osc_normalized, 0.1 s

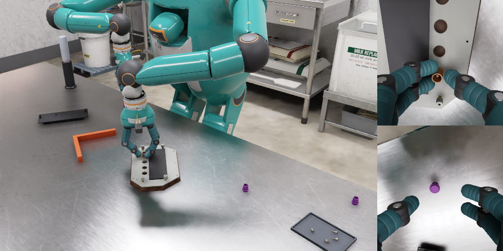R 272 -97 70, 0 -1 -100, 26 97 -1, 47, tips 0 -33 145, 12 31 147, -12 31 147. L 476 213 32, -6 2 -100, 74 -67 -6, 8, tips 0 13 145, 12 -10 146, -12 -13 147. Base. Camera 1081 932 608, -66 -59 -47, -66 75 -1

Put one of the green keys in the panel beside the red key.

[0.000, 0.000, 0.000, 0.000, 0.000, 0.000, 0.25, 0.000, 0.000, 0.000, 0.000, 0.000, 0.000, 0.000, 0.000, 0.000, 0.000, 0.001, 0.006, 0.000, 0.000, 0.000, 0.78, 0.000, 0.024, 0.000, 0.000, -0.028, 0.000, 0.000, -0.017, -0.006, 0.000, 0.000, 0.000]
